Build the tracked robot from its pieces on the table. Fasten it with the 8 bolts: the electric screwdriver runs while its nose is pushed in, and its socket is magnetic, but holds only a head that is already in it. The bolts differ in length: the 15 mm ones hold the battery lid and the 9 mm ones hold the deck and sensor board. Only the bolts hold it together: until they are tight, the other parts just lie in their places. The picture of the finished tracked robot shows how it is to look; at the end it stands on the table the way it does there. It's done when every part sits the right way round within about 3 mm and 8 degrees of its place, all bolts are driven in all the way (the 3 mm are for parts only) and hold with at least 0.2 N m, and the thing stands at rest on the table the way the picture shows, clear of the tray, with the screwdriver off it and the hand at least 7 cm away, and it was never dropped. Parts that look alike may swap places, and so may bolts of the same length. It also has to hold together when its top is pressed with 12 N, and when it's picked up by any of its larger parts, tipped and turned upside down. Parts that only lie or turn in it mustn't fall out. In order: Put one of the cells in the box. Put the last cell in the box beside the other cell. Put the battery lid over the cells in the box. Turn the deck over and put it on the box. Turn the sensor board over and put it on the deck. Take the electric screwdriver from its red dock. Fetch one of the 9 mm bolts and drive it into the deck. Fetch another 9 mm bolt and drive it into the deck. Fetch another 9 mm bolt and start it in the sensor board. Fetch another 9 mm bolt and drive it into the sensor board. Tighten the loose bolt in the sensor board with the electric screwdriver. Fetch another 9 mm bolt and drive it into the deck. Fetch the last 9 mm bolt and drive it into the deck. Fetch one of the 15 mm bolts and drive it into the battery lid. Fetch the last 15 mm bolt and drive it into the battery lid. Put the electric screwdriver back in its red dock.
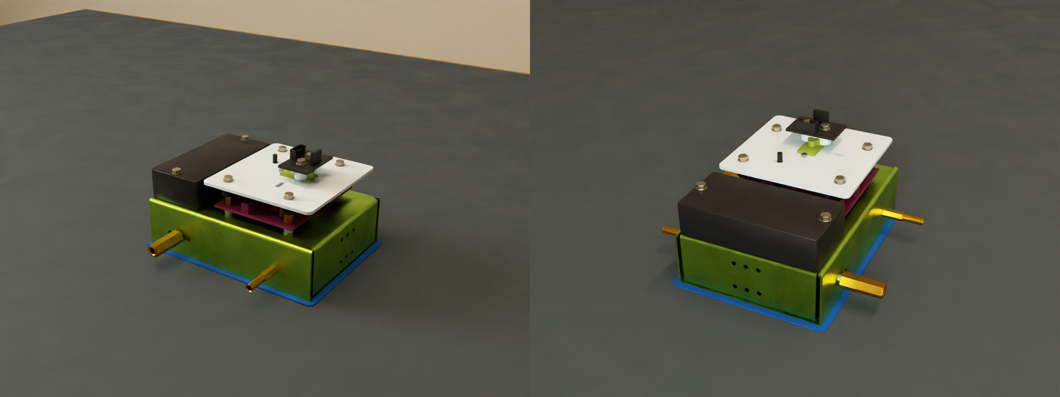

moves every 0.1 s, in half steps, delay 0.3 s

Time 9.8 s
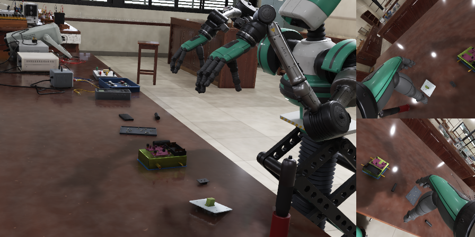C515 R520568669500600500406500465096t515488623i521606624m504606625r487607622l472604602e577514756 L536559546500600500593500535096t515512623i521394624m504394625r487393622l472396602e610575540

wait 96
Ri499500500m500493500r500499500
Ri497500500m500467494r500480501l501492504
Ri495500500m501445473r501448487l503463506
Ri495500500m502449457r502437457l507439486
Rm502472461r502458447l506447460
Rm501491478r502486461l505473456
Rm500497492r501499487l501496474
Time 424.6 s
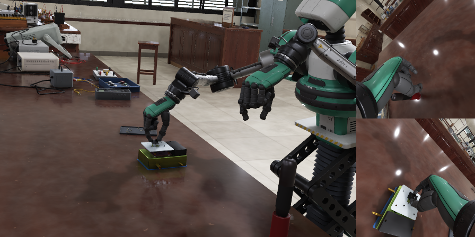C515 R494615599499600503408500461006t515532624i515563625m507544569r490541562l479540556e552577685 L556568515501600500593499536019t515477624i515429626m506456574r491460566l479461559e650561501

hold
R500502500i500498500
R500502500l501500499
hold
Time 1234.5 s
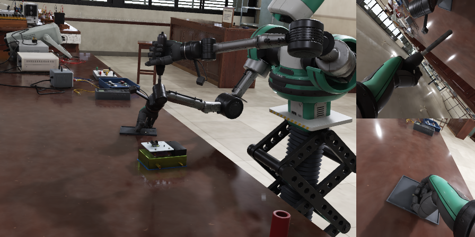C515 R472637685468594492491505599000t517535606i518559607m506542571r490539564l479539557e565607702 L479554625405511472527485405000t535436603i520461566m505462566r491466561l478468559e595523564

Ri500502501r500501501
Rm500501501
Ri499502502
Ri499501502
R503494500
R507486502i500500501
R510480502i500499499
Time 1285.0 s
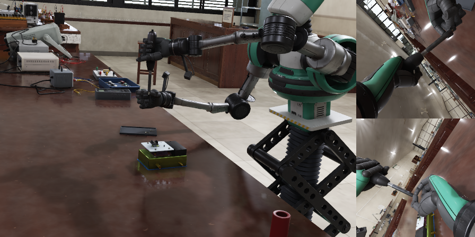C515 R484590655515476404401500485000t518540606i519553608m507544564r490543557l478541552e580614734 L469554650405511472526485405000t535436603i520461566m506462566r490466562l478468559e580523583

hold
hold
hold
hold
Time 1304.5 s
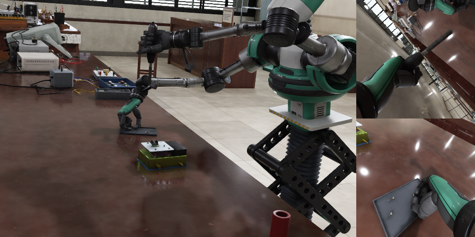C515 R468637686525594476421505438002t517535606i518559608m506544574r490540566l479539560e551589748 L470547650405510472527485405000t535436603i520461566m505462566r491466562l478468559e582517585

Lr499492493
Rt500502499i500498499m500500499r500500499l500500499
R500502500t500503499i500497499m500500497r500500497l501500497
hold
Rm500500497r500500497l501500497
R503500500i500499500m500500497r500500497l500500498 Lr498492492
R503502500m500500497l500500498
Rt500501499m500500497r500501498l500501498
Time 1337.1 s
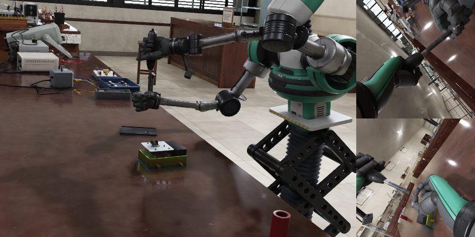C515 R485592654543476413411500455000t518540606i519553608m507545564r490542557l478541552e568609727 L469553650405510472527485405000t535436603i521461566m506462566r490466562l478468559e580522584

hold
hold
hold
hold
Li500494492
Lr500492493
hold
hold
Lm499492494
hold
Lr499492493
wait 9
Lm500493493r498492493l501490488
hold
hold
Ll500491488
hold
Lr499492493
Lm500492494
Rt499504498 Ll499491489
hold
hold
hold
hold
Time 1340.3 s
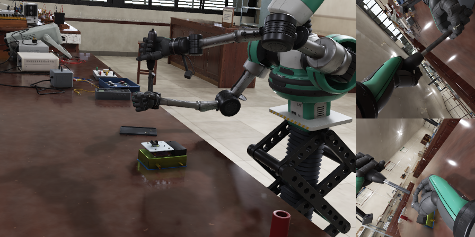C515 R485592654543475413411500455000t518540606i519553608m507545564r490542557l478541552e568609727 L469553650405510472527485405000t535436603i520461566m506462566r490466562l478468559e580522584

hold
hold
Lr500492493
hold
hold
hold
hold
hold
Lr499492493
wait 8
Lr498492493
Rt500503498
Li501494493
hold
hold
hold
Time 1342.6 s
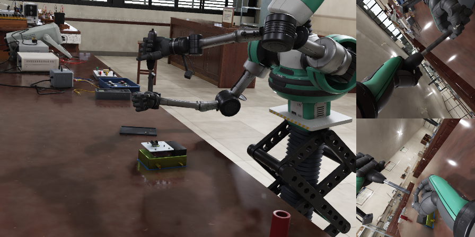C515 R485592654543476413411500455000t517540606i519553608m507545564r490542557l478541552e568609727 L469553650405510472527485405000t535436603i520461566m506462566r490466562l478468559e580522584

hold
Lr499492493
hold
Li500494492l500491488
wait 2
Lr500492492
hold
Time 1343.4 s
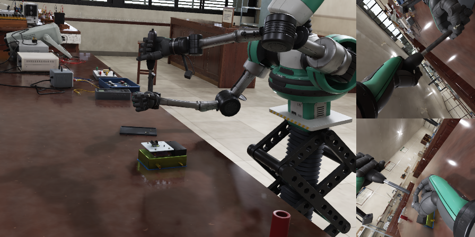C515 R485592654543476413411500455000t517540606i519553608m507545564r490542557l478541552e568609727 L469553650405510472527485405000t535436603i520461566m506462566r490466562l478468559e580522584

hold
Lm499492494
Rt501503499 Lr499492493
hold
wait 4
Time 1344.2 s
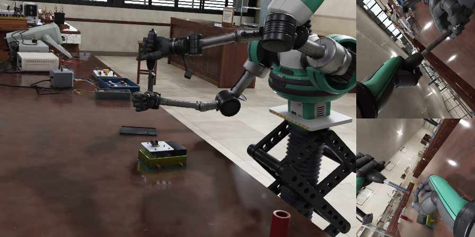C515 R485592654543476413411500455000t517540606i519553608m507545564r490542557l478541552e568609727 L469553650405510472527485405000t535436603i520461566m505462566r491466562l478468559e580522584

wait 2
Ll500490489
hold
Lm500492493
hold
Lr498492493
R501494499
R501492499 Ll500491489
R500492500
R501492501500502500500
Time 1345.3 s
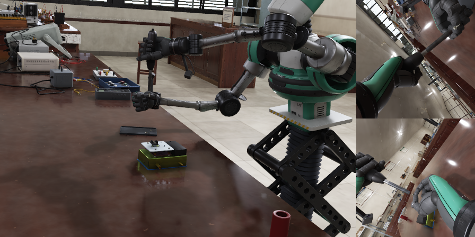C515 R485592654543475413411500455000t518540606i519553608m507545564r490542557l478541552e568609727 L469553650405510472527485405000t535436603i520461566m505462566r490466562l478468559e580522584

R503494500500508500500
R503494500500514500500 Lr499492493
R503494500500514500500 Ll499491489
R501494501500510500500
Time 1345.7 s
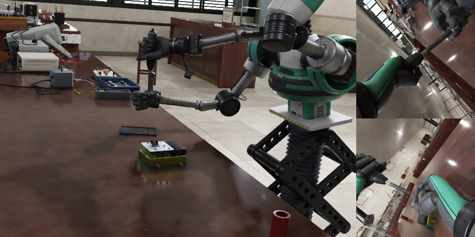C515 R485591654542476413410500456000t518540606i519553608m507545564r490542557l478541552e569610728 L469553650405510472527485405000t535436603i520461566m505462566r490466562l478468559e580522584

R501498501500502500500
R500496500500494500500
R500496500500486500500
R500498500500482500500 Lr500492492
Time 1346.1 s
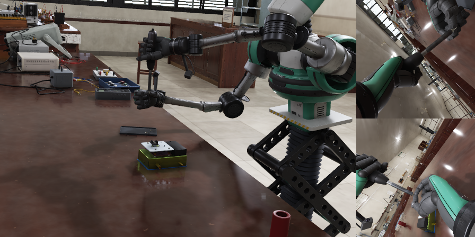C515 R485590654535476410407500464000t518540606i519553608m507545564r490542557l478541552e572611728 L470553650405510472527485405000t535436603i520461566m505462566r490466562l478468559e580522584

R500498500500480500500
R500498500500482500500
R499498499501484501500
R500498500501488501500
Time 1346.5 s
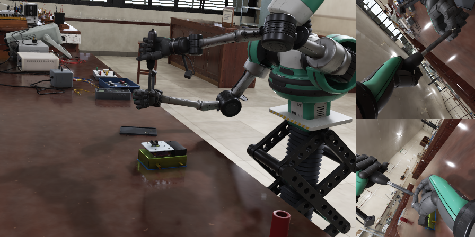C515 R485590654542476413410500456000t518540606i519553608m507545564r490542557l478541552e568610728 L469553650405510472527485405000t535436603i520461566m505462566r490466562l478468559e580522584

R500498500500498500500
R501498501500508500500 Lm500492494r499492493
R503498500500516500500t500504498
R503498500500518500500 Ll500491488
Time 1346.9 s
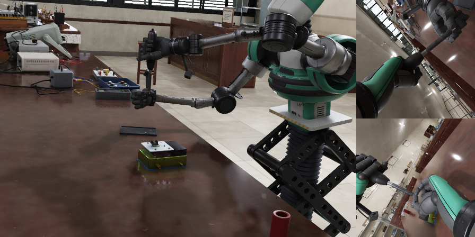C515 R485590654552476418416500446000t518540606i519553608m507545564r490542557l478541552e562606727 L469553649405510472527485405000t535436603i520461566m505462566r491466562l478468559e580522584

R503498500500516500500
R501498501500510500500
R500500500499500501500
R500504500499494501500
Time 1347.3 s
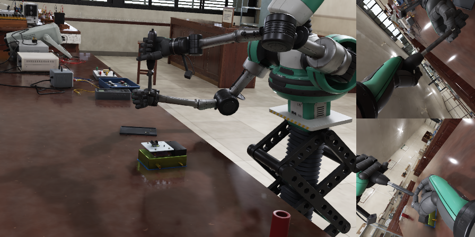C515 R485590654543476413411500455000t518540606i519553608m507545564r490542557l478541552e568609728 L470553650405510472527485405000t535436603i520461566m506462566r491466562l478468559e580522584

R500508500
R501510499
R501508499
R501508501 L503498500
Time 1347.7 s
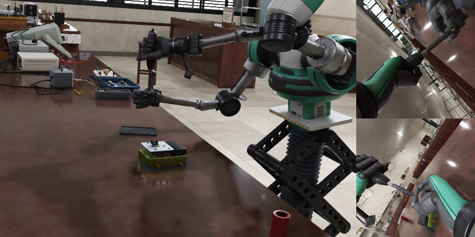C515 R485590654543476413410499456000t518540606i519553608m507545564r490542557l478541552e567609727 L470554650405510472527485405000t535436603i520461566m506462566r491466562l478468559e580522584

R501506501i501497499 Lr498492493
R501506501
hold
Rt501503498i500497499 Lm500493493
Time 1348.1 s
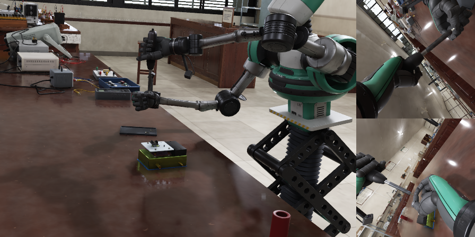C515 R485592654544476413411499455000t517542606i519552607m507545564r490542557l478541552e567609727 L470553650405510472527485405000t535436603i520461566m506462566r491466562l478468559e580522584

hold
hold
Li500494491
Rt501504498 Lr499492493
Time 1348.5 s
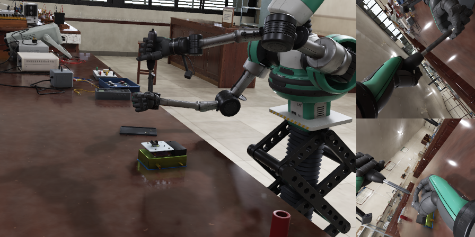C515 R485593654544476413411499455000t517541606i519551607m507545564r490542557l478541552e567609727 L470553650405510472527485405000t535436603i520461566m506462566r490466562l478468559e580522584

hold
hold
Lm500492494
Li500494492
Lr500492493
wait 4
Lm499492494
hold
hold
Lr499492492
hold
Ll500490489
hold
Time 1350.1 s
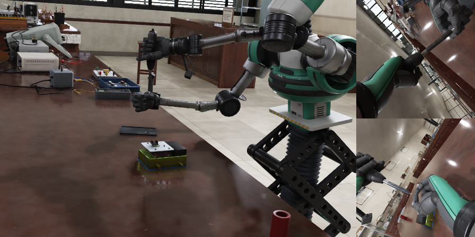C515 R485593654544476413411499455000t517541606i519551607m507545564r490542557l478541552e567609727 L470553650405510472527485405000t535436603i520461566m505462566r491466562l478468559e580522584

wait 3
Lr498492493
hold
Lm500492494
hold
hold
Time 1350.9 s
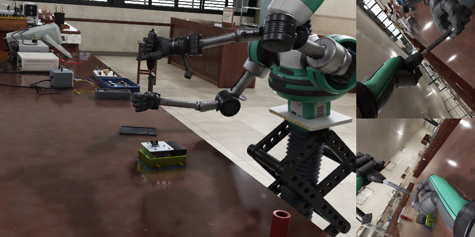C515 R485593654544476413411499455000t517541606i519551607m507545564r490542557l478541552e567609727 L470553650405510472527485405000t535436603i520461566m505462566r490466562l478468559e580522584

Lr499492493
hold
Li501494492l499491489
hold
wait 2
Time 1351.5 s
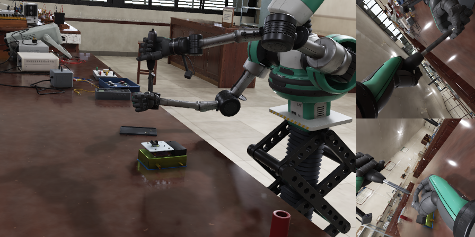C515 R485593654544476413411499455000t517541606i519551607m507545564r490542557l478541552e567609727 L470553650405510472527485405000t535436603i520461566m506462566r491466562l478468559e580522584

Lr500492493
Lm500493493
hold
hold
hold
Ll500491489
Li500494492
hold
Lm500492494r499492493
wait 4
Lr498492492
hold
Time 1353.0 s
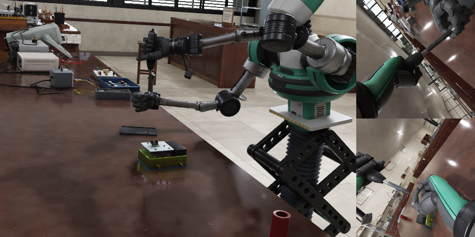C515 R485593654544476413411499455000t517541606i519551607m507545564r490542557l478541552e567609727 L470553650405510472527485405000t535436603i520461566m506462566r491466562l478468559e580522584

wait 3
Lr499492493
hold
hold
Li500493493l500491488
hold
Lm499492494
hold
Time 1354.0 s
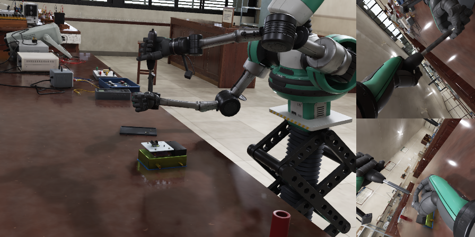C515 R485593654544476413411499455000t517541606i519551607m507545564r490542557l478541552e567609727 L470553650405510472527485405000t535435603i520461566m506462566r490466562l478468559e580522584

R500500503 L501494501i500494492
R494506514t500501499i500500499m500500502r500499502l501500501 L503480500
R488512528501500499500t500499500i499503500m500498504r500498506l501498503 L503470494r500492493
R486518538504504499500t500492501i499510501m499499508r500499505l501498506 L509482475
R490520539509510497500t500490502i499510501l500499504 L517504454
R497518530516518496500t500492501m500500505r500500502l500500502 L522528433m500493493
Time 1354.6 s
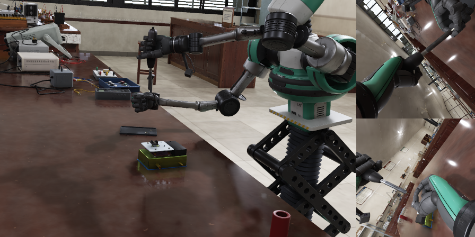C515 R483594657543476413411500455000t517541606i519552607m507544566r490541559l479541553e567609727 L470550649405510472527485405000t535435603i520461566m505462566r491466562l478468559e581519584

R504510519523524495500t500499499i499500500m500500502r500500502l500500502 L526540419
R508508514526526495500t500502499i500498500m500500502e543506555 L530544415
R511506515524528497500r500500502 L533544415i501494492
R511508515523528495500r500500502l500500501 L530544418r499492492
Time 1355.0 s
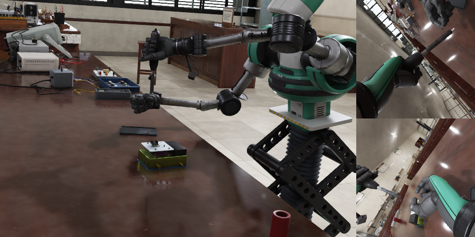C515 R482598663534483408407505464005t517532607i518562608m506543573r490541563l479540557e569610732 L473554639405511472527485405000t535435603i520461566m505462566r491466562l478468559e585521576

R511508512523526495500 L526544416
R510506510526526495500 L526544416
R508506509526526495500 L526544422
R511506509523526495500 L521542443
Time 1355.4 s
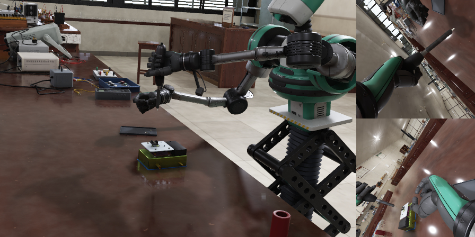C515 R483601666512502401402514488002t517535606i518560608m506543574r490541566l479539559e580610746 L480565618405510472527485405000t535436603i520461566m505462566r491466562l478468559e597534559

R511506509523526495500 L513542464r498492493
R510506510524528497500 L505540485i500494492m500492494e510534493
R507506510524528497500 L500540494e501530499
R507506510524528494500 L501536501
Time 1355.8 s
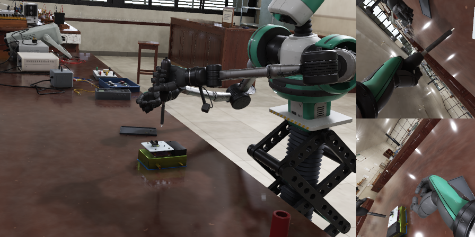C515 R484603667496518402402518507002t517535606i518560608m506543574r490541566l479539559e582607754 L484573606405511472526485405000t535436603i520461566m505462566r491466562l478468559e604541553

R507508510524528494500 L503530500
R507506507526528495500 L503514500
R508510506526528495500 Lr499492493
R505508506526528495500
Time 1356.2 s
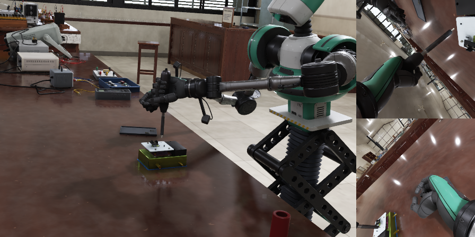C515 R485605670478535409406518530002t517535606i518560608m506543574r490541566l479539559e589611748 L485582605405511472527485405000t535436603i520461566m506462566r490466562l478468559e605549552

R505510506524528494500
R505510506526528492500e496508460
R507510505527526494500
R507508505526526495500
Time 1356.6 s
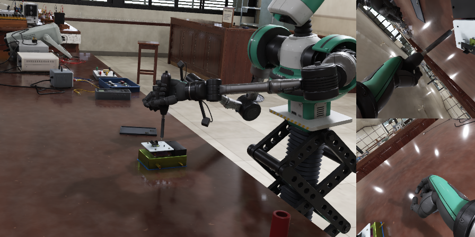C515 R485607672462551423415513551002t517535606i518560608m506543574r490541566l479539559e592616738 L485583605405510472527485405000t535436603i520461566m506462566r490466562l478468559e605551552

R510512505524528494500e480502475
R508514509523528490500e465496489
R508518514520526484500 L500498500
R508522523518524478500 Ll500491489
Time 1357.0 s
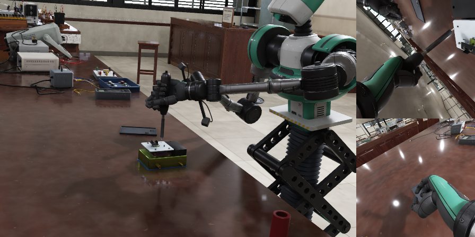C515 R487610674449566445429504571002t517535606i518560608m506543574r490541566l479539559e590617729 L485583605405510472527485405000t535436603i520461566m506462566r490466562l478468559e605551552

R510528526514522474500e469494488
R510532529512522472500e463490501
R510532532512522472500 Lr500492493
R509530530512522472500
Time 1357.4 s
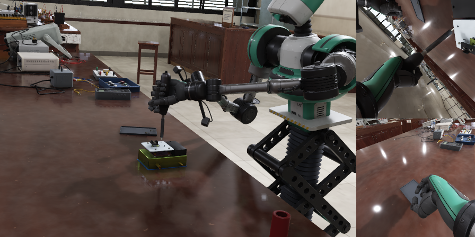C515 R488615679450578462442503582002t517535606i518560608m506543574r490541566l479539559e586617726 L485583605405510472527485405000t535436603i520461566m506462566r490466562l478468559e605551552

R509532527514522474500
R508536523511520476500
R506540519509516481500 Ll499491489
R504538513 Lr499492493
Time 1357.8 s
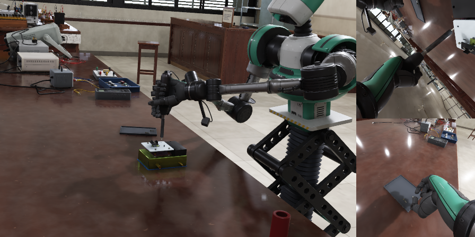C515 R491622685462589477457505590002t517535606i518560608m506543574r490541566l479539559e580615724 L485583605405510472527485405000t535436603i520461566m506462566r491466562l478468559e605551552

R503532506502502496500
R501518501
hold
hold
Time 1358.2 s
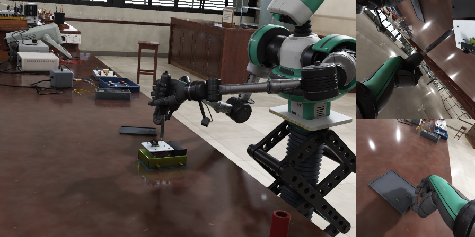C515 R492631689470594485466505594002t517535606i518560608m506543574r490541566l479539559e578615721 L485583605405511472527485405000t535436603i520461566m506462566r491466562l478468559e605551552

Lr498492493l500491489
hold
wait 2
Li500494491
R501500501
